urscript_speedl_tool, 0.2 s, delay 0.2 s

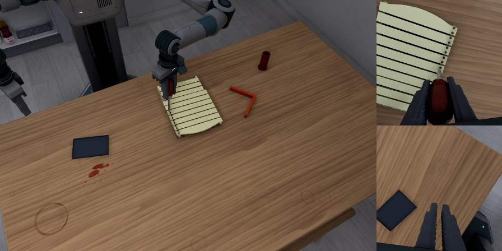R -580 916 690, 0 100 0, -74 0 68, 10. L -60 982 835, -1 100 -3, -68 -3 -74, 32. Base. Camera 1133, 2 82 57, 100 -2 0

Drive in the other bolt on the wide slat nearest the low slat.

speedl(in_tool([-0.002, 0.000, -0.001, 0.00, 0.00, 0.00]), a=5) # right
rq_move(236) # right
speedl(in_tool([0.000, 0.000, 0.000, 0.00, 0.00, 0.00]), a=5) # left
rq_move(255) # left
set_base([0.000, 0.000, 0.00])
